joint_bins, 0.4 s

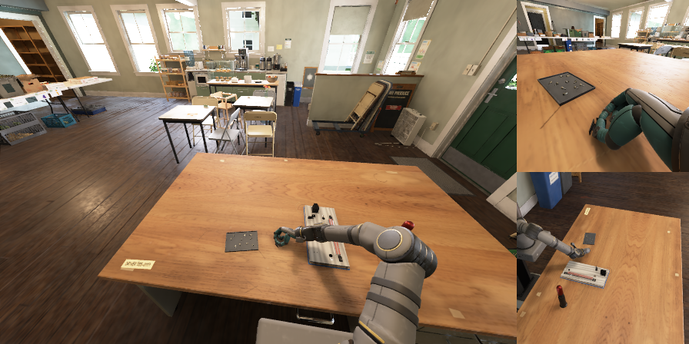R joints 36 64 38 99 40 32 -71, 474 148 2, -38 55 -74, 83 56 0, 0, tips 15 34 91, 16 44 92, 6 37 57. Torso joints 506. Base. Camera 26 170 733, 80 11 -59, 13 -99 0

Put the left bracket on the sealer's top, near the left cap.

122 117 120 125 126 143 149 0 128 128 128 128 128 128 128 128 128 128 128 128 128
